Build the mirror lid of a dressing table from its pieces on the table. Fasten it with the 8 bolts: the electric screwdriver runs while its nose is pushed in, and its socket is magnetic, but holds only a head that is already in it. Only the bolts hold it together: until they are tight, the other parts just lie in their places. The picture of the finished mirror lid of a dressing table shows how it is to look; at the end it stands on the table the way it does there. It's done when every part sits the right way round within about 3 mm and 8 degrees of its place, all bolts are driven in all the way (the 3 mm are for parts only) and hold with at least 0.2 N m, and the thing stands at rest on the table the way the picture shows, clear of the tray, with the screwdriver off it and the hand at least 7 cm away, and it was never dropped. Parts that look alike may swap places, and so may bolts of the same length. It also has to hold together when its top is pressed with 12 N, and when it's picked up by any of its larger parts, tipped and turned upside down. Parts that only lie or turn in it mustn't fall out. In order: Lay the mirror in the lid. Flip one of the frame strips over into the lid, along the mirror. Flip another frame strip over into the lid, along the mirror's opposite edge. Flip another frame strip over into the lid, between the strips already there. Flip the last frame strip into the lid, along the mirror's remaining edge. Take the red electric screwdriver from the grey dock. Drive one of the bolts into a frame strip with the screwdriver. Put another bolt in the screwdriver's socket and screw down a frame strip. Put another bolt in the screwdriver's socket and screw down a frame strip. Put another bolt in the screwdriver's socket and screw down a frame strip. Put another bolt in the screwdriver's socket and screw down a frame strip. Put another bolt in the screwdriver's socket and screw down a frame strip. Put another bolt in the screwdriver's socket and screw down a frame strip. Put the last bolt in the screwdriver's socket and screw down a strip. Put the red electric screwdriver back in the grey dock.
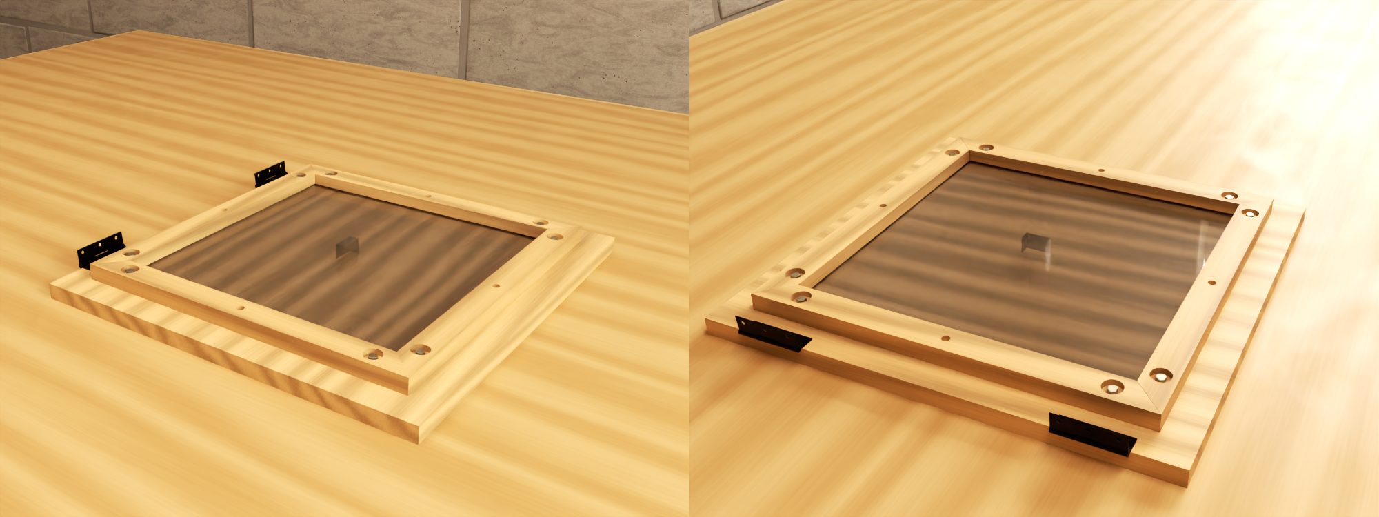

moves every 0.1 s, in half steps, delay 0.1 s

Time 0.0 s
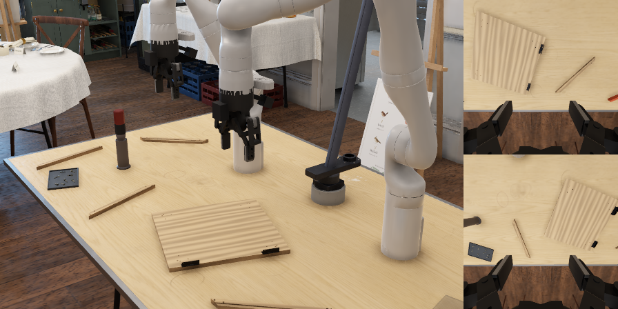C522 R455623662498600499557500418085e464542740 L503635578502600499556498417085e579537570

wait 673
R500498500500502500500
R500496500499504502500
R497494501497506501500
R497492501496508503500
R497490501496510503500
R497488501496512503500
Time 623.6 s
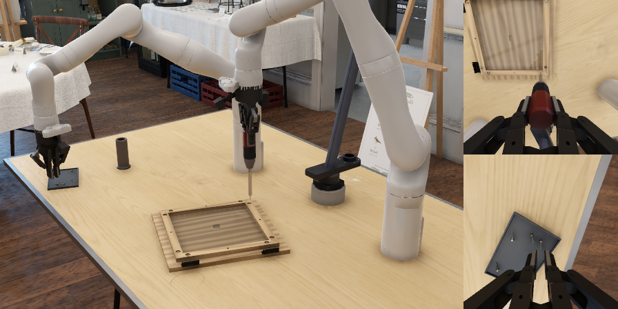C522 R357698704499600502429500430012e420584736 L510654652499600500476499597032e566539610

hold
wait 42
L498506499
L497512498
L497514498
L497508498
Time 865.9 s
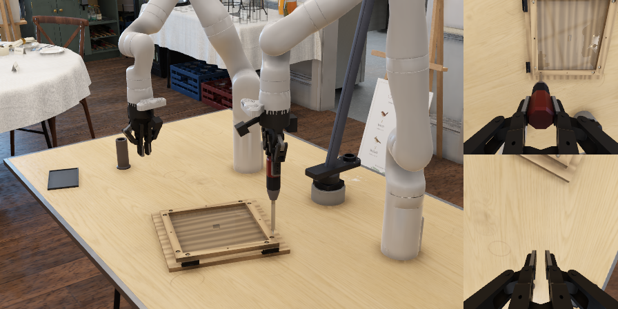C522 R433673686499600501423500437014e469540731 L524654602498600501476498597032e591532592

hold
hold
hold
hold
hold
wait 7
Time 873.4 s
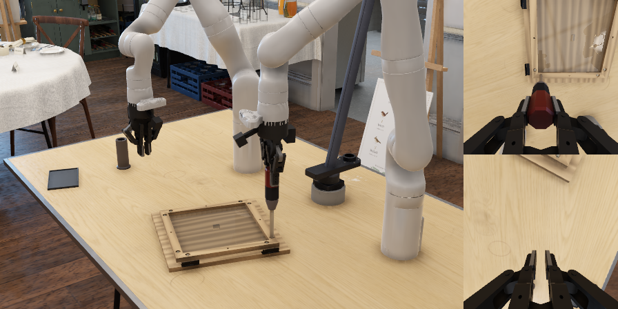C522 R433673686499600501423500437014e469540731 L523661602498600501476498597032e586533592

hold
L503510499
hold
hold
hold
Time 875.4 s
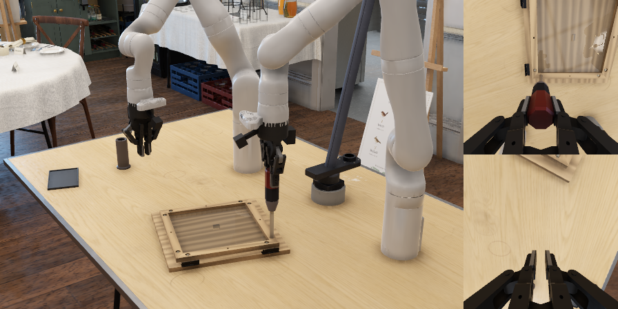C522 R433673686499600501423500437014e469540731 L523662602498600501476498597032e586533592

hold
L503510499
L503510499
hold
L503510499
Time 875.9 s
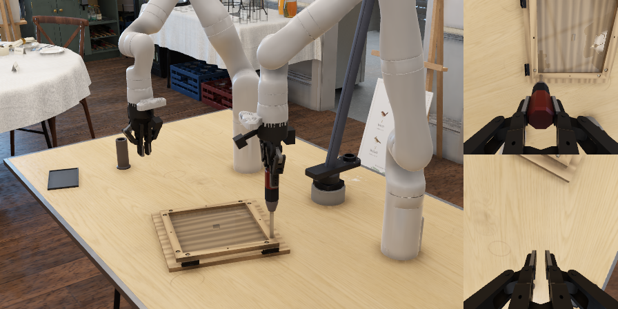C522 R433673686499600501423500437014e469540731 L523662602499600501476499597032e585533592

hold
hold
hold
hold
hold
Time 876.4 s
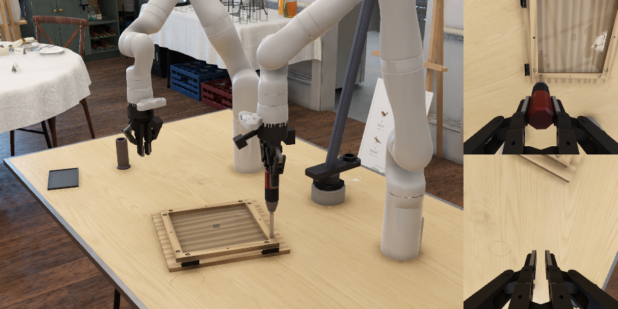C522 R433673686499600501423500437014e469540731 L523662602499600501476498597033e585533592

hold
hold
hold
hold
hold
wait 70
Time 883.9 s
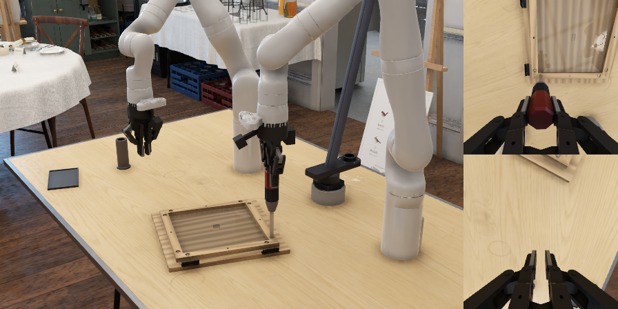C522 R433673686499600501423500437014e469540731 L523662602499600501476498597033e585533592

hold
hold
hold
hold
hold
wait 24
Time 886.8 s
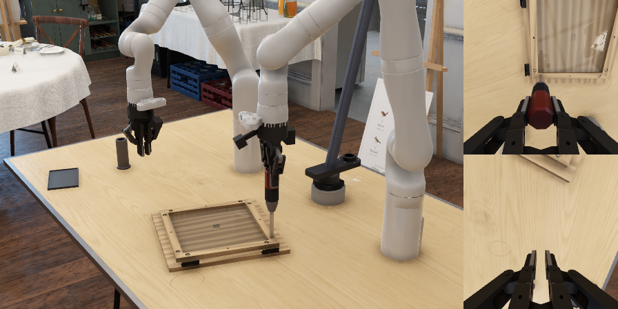C522 R433673686499600501423500437014e469540731 L523662602499600501476498597033e585533592

hold
hold
hold
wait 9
R500500500500500500538
R506498490496500495500 L503504499
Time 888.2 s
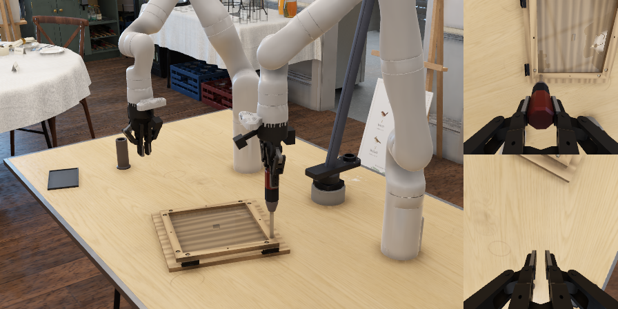C522 R433673686499600501423500437014e469540731 L523662602499600501476498597033e585533592

R514496476487500490500 L503496499
R524492456478500481500 L502492501
R532488438469500474500 L502490501
R539486426462500470500 L502484501
R544484421459500466500 L500476500
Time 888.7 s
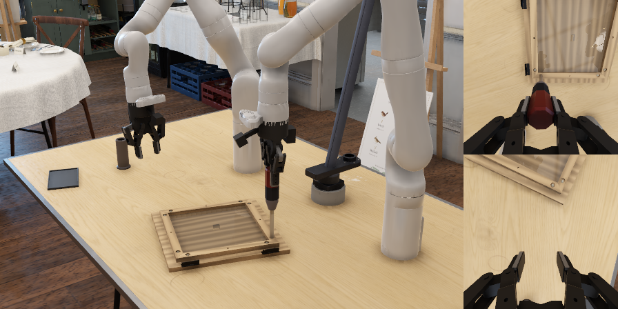C522 R439671675514598483423500437052e461544740 L523660602498600501476498597033e587532592

R545482420458500465500 L488470500501504498500
R545482420458500465500 L470462500500506500500
R542482420456500464500 L439468498500514500500
R540480419456500464500 L410480498500520500500
R540482419456500464500 L394488498501524498500
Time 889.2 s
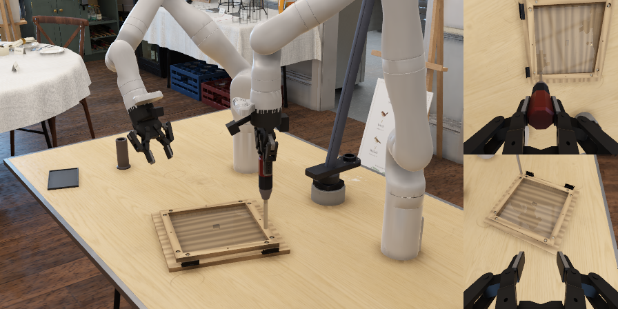C522 R449667656539579453423500436052e444558751 L516653602499600501481498598033e585533592

R545482420458500465500 L392490501500526500500
R546482422458502465500 L396490502500526500500
R547482423458502465500 L403490501501524503500
R547482423458500465500 L422490500501518503500
R548480422457500467500 L448494503500512500500
